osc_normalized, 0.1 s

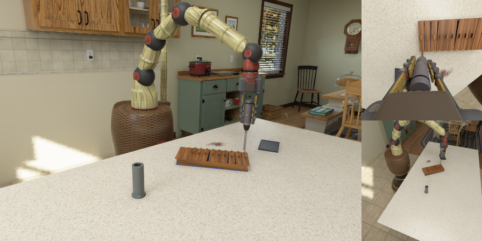R 697 106 191, 0 3 -100, -78 -63 -2, 32. Base. Camera 1314 -823 474, -72 63 -27, 65 76 2

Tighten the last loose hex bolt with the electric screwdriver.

[0.004, 0.004, -0.005, 0.000, 0.000, 0.000, 1.00, 0.000, 0.000, 0.000]
